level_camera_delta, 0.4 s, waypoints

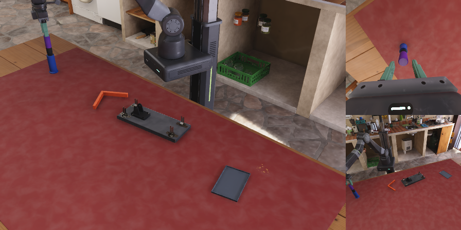R -643 744 1746, 0 100 0, 44 0 -90, 48. Base. Camera 971, 0 59 81, 100 0 0

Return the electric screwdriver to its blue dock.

R500490500500500500500 B500500500
